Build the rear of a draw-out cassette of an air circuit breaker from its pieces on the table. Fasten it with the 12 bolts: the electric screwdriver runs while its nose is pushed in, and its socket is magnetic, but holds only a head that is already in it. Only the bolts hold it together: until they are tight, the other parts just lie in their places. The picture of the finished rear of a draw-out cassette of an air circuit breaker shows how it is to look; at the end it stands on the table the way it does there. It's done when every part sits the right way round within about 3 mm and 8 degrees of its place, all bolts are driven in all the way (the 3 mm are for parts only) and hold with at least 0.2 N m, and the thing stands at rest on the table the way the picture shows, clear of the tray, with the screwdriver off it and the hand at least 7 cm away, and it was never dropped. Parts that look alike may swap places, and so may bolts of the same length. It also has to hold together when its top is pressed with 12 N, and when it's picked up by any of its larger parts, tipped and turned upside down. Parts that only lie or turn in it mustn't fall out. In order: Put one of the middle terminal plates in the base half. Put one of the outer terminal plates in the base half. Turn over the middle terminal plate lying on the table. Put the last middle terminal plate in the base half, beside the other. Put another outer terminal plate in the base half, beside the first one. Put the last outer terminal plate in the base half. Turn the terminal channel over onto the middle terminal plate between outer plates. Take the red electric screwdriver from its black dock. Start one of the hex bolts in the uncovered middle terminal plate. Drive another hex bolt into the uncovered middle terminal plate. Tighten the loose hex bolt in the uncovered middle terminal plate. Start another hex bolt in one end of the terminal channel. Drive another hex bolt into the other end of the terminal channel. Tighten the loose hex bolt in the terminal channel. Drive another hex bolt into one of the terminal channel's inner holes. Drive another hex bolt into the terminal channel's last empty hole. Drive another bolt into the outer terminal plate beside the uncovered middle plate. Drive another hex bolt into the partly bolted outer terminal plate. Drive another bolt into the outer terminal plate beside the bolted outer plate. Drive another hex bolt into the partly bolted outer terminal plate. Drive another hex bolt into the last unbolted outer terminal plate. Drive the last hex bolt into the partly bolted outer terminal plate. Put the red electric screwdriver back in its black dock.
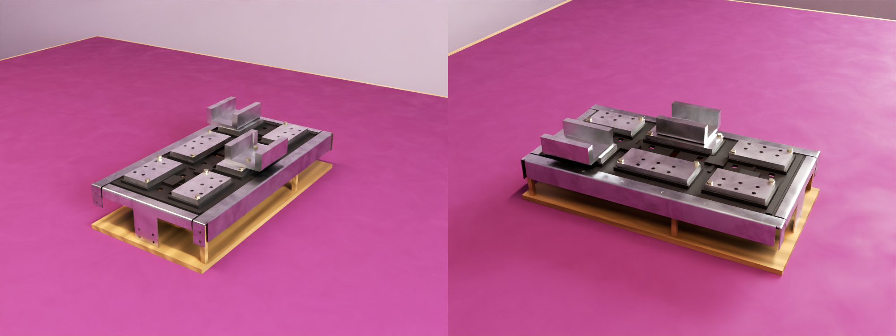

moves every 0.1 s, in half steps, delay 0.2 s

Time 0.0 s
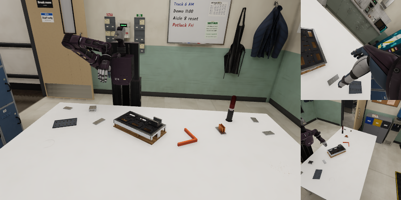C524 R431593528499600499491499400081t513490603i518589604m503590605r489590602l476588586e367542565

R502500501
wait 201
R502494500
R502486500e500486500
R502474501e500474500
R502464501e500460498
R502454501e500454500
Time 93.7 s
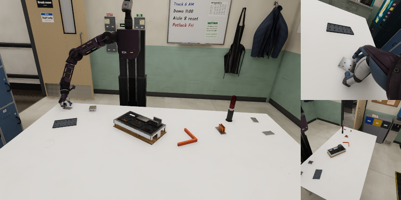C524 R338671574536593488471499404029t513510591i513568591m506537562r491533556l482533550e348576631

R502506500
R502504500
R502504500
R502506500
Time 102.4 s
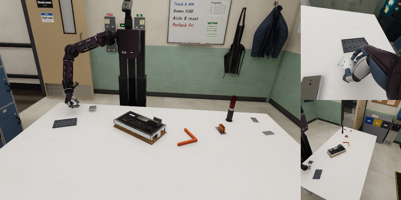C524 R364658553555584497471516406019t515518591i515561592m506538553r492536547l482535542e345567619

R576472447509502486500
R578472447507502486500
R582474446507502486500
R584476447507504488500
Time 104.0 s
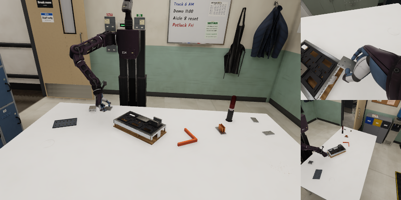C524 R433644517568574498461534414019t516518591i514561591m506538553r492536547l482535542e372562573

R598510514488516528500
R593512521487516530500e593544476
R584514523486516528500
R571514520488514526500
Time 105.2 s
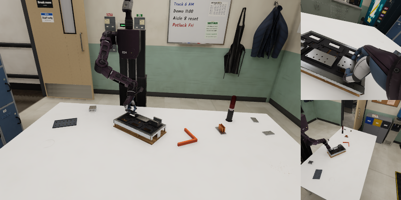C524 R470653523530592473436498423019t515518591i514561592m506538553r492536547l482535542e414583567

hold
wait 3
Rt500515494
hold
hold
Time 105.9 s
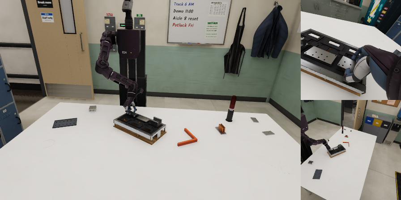C524 R470655524529592473436497423019t515518591i514561592m506538553r492536547l482535542e415584568

Ri502484492
hold
hold
R502500500t500513496i503486494
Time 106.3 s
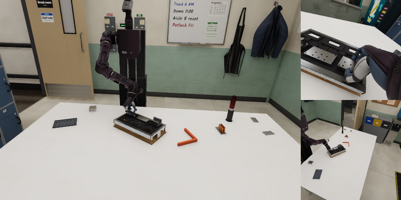C524 R470655524529592473436497423019t514518591i514561591m506538553r492536547l482535542e415584568

R502502500500498500500t499511496i502488494
R502504501500496500500t499510497i502489495
R499506502500496500500
R499506502500496500500t501509497i502491496
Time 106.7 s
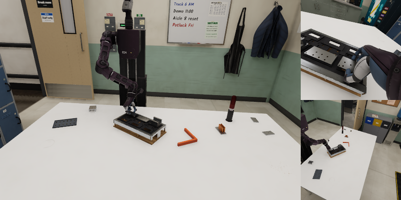C524 R470655523530592473437498423019t513517591i514561591m506538553r492536547l482535542e415584568

R500504502500496500500
R500500502i501492497
R500498502500498500500
hold
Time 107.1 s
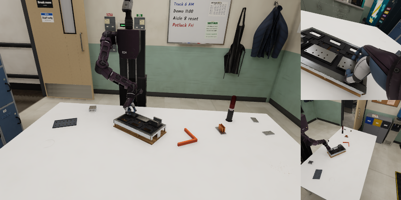C524 R470656524530592474439498421019t513517592i515560591m506538553r492536547l482535542e414585569

Rt501508497
hold
hold
hold
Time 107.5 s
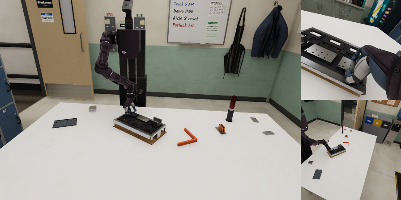C524 R470656524531592474439498420019t513517591i514560591m506538553r492536547l482535542e414585569

hold
Ri501493497
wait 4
R502498500501500498500
hold
R500498500501500496500
hold
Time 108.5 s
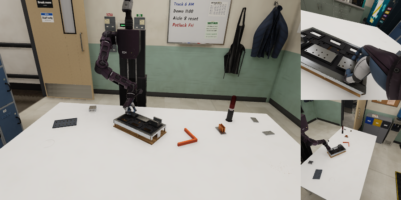C524 R470656524531591474439498420019t513517591i514560591m506538553r492536547l482535542e414585568

R500498502501500498500
hold
hold
hold
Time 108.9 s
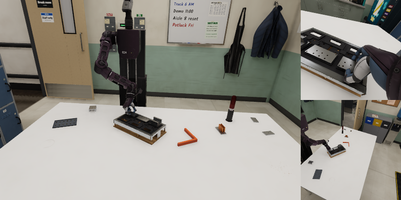C524 R470656524533591475439501420019t513517591i514560591m506538553r492536547l482535542e413585569

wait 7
Rt500508497
hold
hold
R500500500
hold
R500502502502500500500
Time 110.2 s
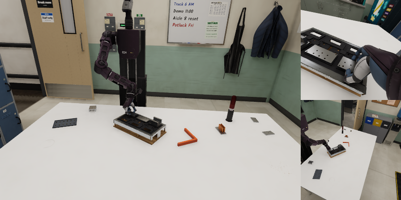C524 R470656523533591475439501420019t513517591i514560591m506538553r492536547l482535542e413585568

hold
R502502501
R502502501
R500502502
R500502502
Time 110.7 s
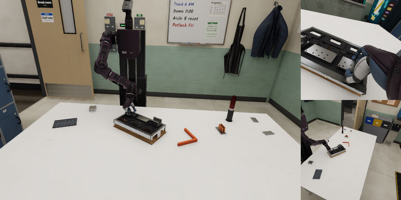C524 R470656523534591476439502420019t513517591i514560591m506538553r492536547l482535542e413585569

R500502502
R502502501
R500502500
R502504500i501493498e500510508
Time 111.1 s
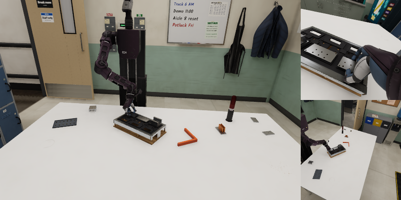C524 R470657523534591476439502420019t513517591i514560591m506538553r492536547l482535542e413585569

R500498502e500500500
R500498502t501508498i501493499
Rt501508498
hold
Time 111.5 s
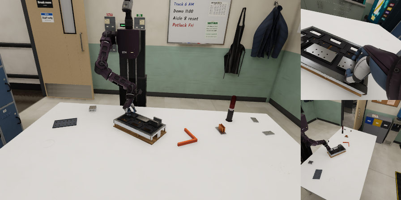C524 R470657524534591476440502420018t513518590i514560591m506538553r492536547l482535542e413586569

hold
hold
hold
hold
Ri501492497
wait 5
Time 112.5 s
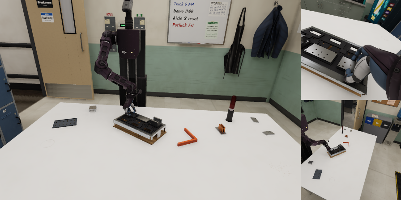C524 R470657523534591476440502420018t513518591i514560591m506538553r492536547l482535542e413585569

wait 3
Rt500504499i500496499
Rt499500500i500499500
Rt500498500i500502500
Rt500495500i500505500
Rt500494500i499507500m500499502r500499502l500499502
Rm500499506r500499504l500498504
Rm500499507r500499504l500498505
Rt500500499r500499505l500499504
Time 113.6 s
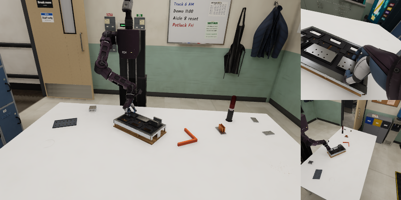C524 R470657523534591476439502420025t513513591i514564591m506537553r492536547l482535543e413585569

Rm500500504r500499504l500500503
Rr500499504l500500502
Rl500500502
hold
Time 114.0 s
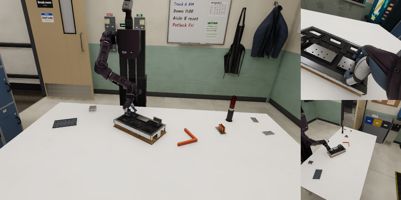C524 R470657523534591476439502420027t513512590i513567591m506536560r492534553l482533548e413585569

hold
hold
hold
Rm500500501
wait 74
R502494501
R502486501
R502478501
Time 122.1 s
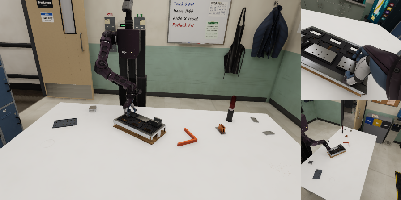C524 R470657523534591476439502420027t513512590i513567591m506536563r492534556l482533550e413585569

R502474501
R502470501
R502470500
R502474500
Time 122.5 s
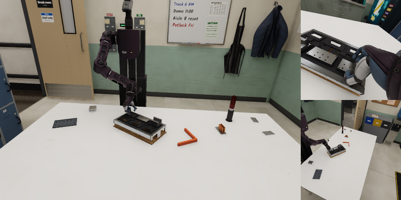C524 R470653524534591476439502420027t513512590i513567591m506536563r492534556l482533550e412584568

R502478500
R502486500
hold
hold
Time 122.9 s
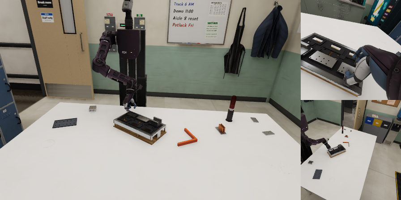C524 R470648523534591476440502420027t513512590i513567591m506536563r492534556l482533550e410581567

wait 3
Rt500499502i500501503m500500501
Rt501496508i501507510m499502513
Rt501489512i502515512m498513530
Rt499482510i503516509m499540538
Rt499483505i505511504m501549527
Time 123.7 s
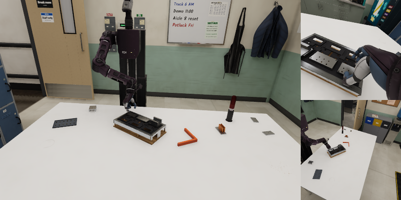C524 R470648523534591476439502420033t514509596i513572599m505537571r492534556l482533550e410581567

Ri505504501m502535510
Ri504503500m501519501
hold
hold
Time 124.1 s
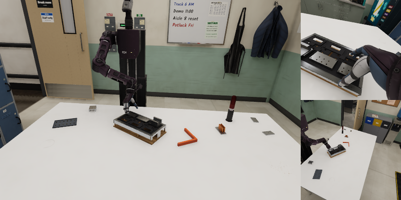C524 R470648523534591476439502420081t513490603i519587605m505584605r492534556l482533550e410581567

Ri500501500
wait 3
R502496501
R500490502
R500482502e496486493
R499476502
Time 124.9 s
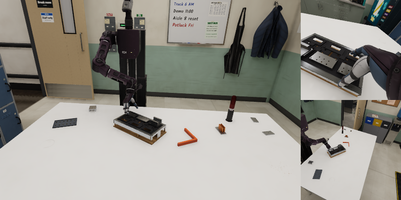C524 R470647523534591476439502420081t513490603i520589604m505590605r492534556l482533550e410581567

R499474502
R500476500
R502484501
R502492501
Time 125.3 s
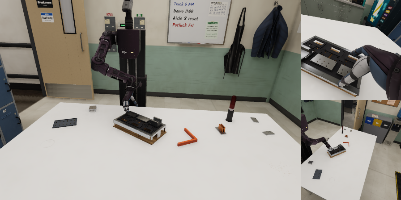C524 R470643523534591476440502420081t513490603i520589604m505590605r492534556l482533550e408578565

hold
hold
hold
hold
hold
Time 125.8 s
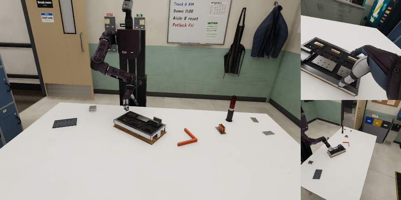C524 R470641523534591476440502420081t513490603i520589604m505590605r492534556l482533550e408577565

B501503501
B503509502
B506517504
B508524506
B510531507
B511537509
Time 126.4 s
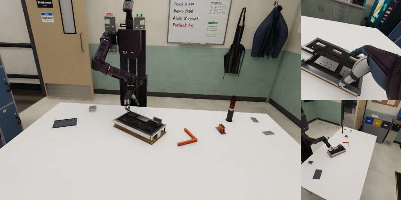C524 R473641522534591476440502420081t513490603i520589604m505590605r492534556l482533550e412577563

B513543510
B515549512
B517553512
B518558514
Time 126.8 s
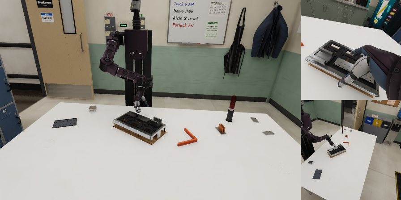C524 R492641517535591477442502419081t513490603i520589604m505590605r492534556l482533550e429577556

B519561515
B520565516
B521567516
B522570516
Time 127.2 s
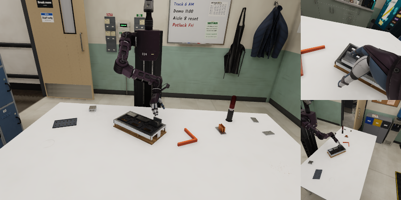C524 R521641509535591479445502416081t513490603i520589604m505590605r492534556l482533550e456577546

B522571517
B522572517
B522572517
B522570516
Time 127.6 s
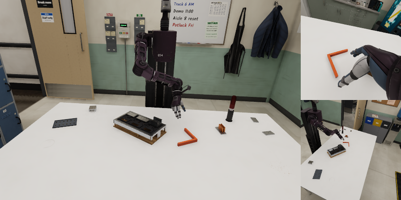C524 R556641501536591481449502414081t513490603i520589604m505590605r492534556l482533550e489577535

B521568516
B520565516
B519562515
B518559514
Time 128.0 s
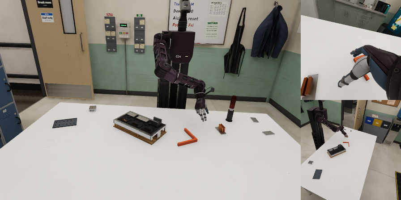C524 R592641495537591482454502411081t513490603i520589604m505590605r492534556l482533550e524577526

B517555513
B516549512
B515545511
B512539509
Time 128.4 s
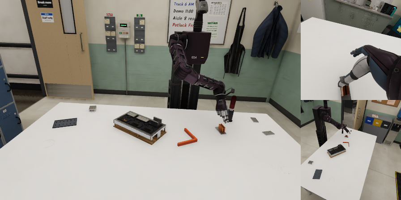C524 R623641492538591484457502410081t513490603i520589604m505590605r492534556l482533550e553577519

B510533508
B508526506
B506519504
B504511503
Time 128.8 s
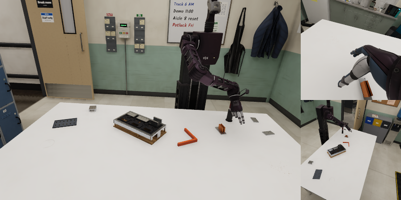C524 R644641490538591485460502408081t513490603i520589604m505590605r492534556l482533550e574577516

hold
hold
hold
hold
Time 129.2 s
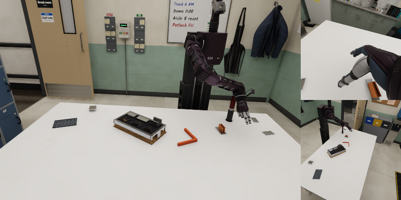C524 R651641489538591485461502408081t513490603i520589604m505590605r492534556l482533550e580577514

hold
hold
hold
hold
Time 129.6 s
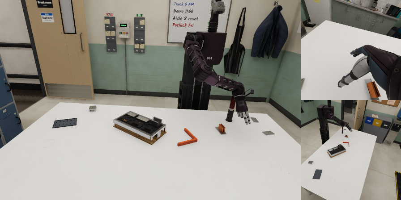C524 R650641490539591485461502408081t513490603i520589604m505590605r492534556l482533550e580577514

hold
hold
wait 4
Rt499507501i500496501m500495500
R502498500498498500500t499516501i500488501m500488500
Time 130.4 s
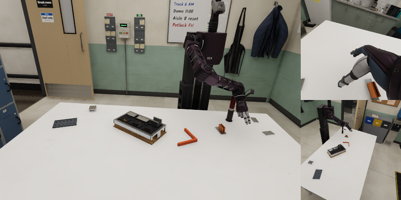C524 R650641489539591485461502408081t513490603i520589604m505590605r492534556l482533550e580577514

R505498495496494499500i500488501m500488500
R507496488493488497500t500511500i500492499m500488500
R510494483491482496500i500492499m500489500
R514492480486476495500t500504500i500497500m500495500
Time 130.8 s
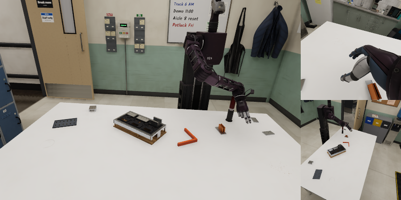C524 R651641489539591485463500407060t512505605i520576606m505578605r492534556l482533550e580577514

R515490478484472494500i500496500m500496500
R517490477482470494500t500504500i500499500m500499500
R517490477481468496500t501509499i500497499m500497499r500500498l500500498e480504501
R516490482481466498500t501514499i500494500m500494499
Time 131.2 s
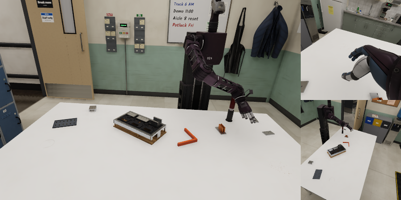C524 R654639484545588484480492402048t512509605i520571606m505570605r492534556l482533550e578576513

R511492487481464498500t500497500i500499500m501500500r500500501l500500501
R508494490482464500500m500502500
R506494492482464502500r500500501l500500501
R505494495484466504500m500501500
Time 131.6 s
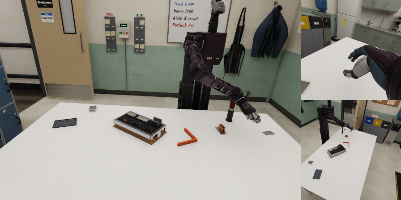C524 R657637480550585484503479402039t513516604i520567605m505567605r492534555l482533550e574576513

R501498498484466504500e486488495
R500502500483466506500
R497506503484466510500
R493506506486466511500
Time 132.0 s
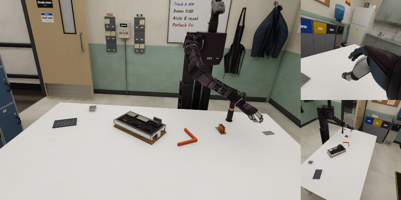C524 R658637479552584487528469409046t512510604i520568605m505569605r492534555l482533550e571574512

R491508506486466511500
R487510507486466511500
R485510508487466513500
R480514509487466515500
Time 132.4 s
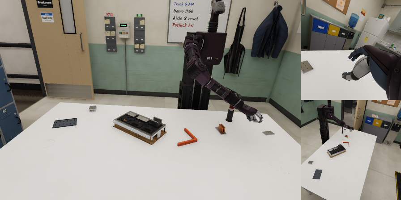C524 R656638479548587490551463422046t512510604i520568605m505569605r492534555l482533550e569573512

R476518512487466515500e485492499
R470520513488466517500
R470520511488468519500
R470522511490468519500
